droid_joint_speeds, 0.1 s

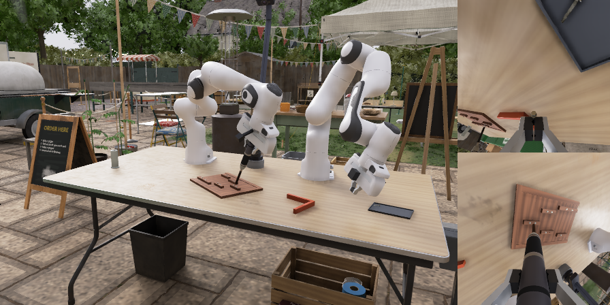R joints 37 51 30 61 -26 100 86, 469 167 212, -16 -42 -89, -33 -83 45, 30. L joints -94 28 52 141 -6 38 -86, 418 592 74, 0 -41 -91, 75 60 -27, 2. Camera 1811 739 511, -87 -44 -21, -45 89 0

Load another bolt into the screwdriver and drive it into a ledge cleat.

[-0.08, -0.36, 0.08, 0.12, 0.11, -0.05, -0.04, 1.00, 0.05, 0.00, 0.16, 0.12, 0.80, 0.29, 0.90, 1.00]
